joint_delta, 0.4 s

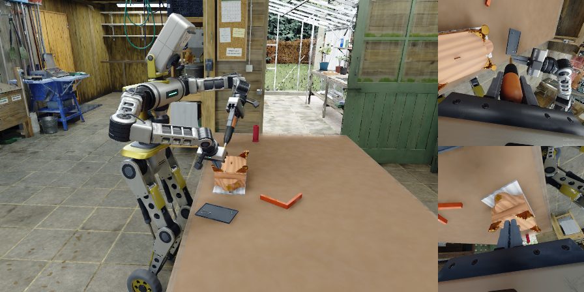R joints 74 65 -89 104 -65 55 -62, 422 -186 151, 3 64 -77, -100 5 0, 2. L joints 95 29 -91 99 -66 53 57, 431 -50 286, -3 -67 -74, -9 -74 67, 34. Torso joints 414. Base. Camera 850 -1301 646, -34 88 -32, 93 36 0

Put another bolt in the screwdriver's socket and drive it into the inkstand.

R507495503506497502516498 L500501500501500500500490 B500500500
